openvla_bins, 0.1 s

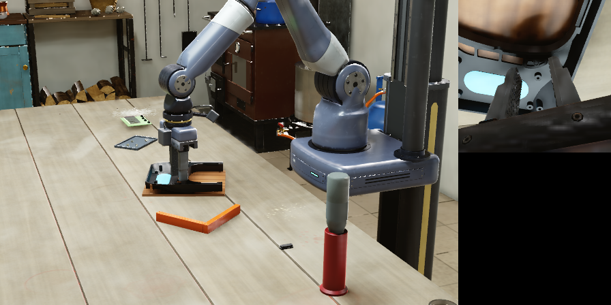R -119 49 1705, 0 95 30, 49 26 -83, 33. Base. Camera 604, -1 -95 -30

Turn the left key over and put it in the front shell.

126 118 131 125 129 136 76 128 128 128
